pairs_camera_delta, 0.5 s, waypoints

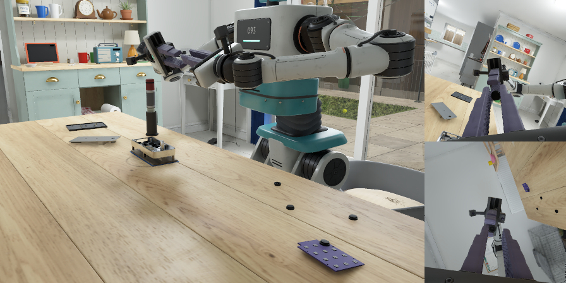R -93 -232 1106, 48 30 -82, 38 78 50, 25. L -59 -226 1045, -52 -30 80, 76 -59 28, 17. Base. Camera 1112, 0 -97 -26

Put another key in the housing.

R: position x=+8 y=-1 z=-15 rotation rx=-3.1 ry=+3.1 rz=-3.2 | L: position x=-7 y=-6 z=+14 rotation rx=+3.2 ry=-0.5 rz=+1.5 grip=-5 | base forward=+0 left=+0 turn_left=+0.0
